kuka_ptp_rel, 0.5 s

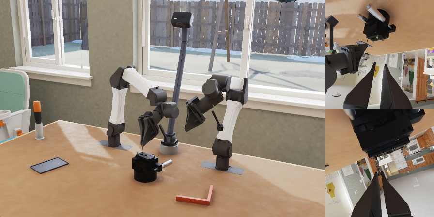R joints 75 8 105 56 154 89, 278 -6 143, 89 -15 -44, 25 95 18, 8. L joints 6 -35 112 67 48 -43, 248 187 235, 36 -71 -60, 89 45 0, 17. Camera 1555 667 728, -87 -40 -28, -42 91 2

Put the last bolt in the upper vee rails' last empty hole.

R: PTP_REL {A1 0.03, A2 0.23, A3 1.02, A4 -1.34, A5 0.01, A6 -0.03}
R: GRIP(4.1)
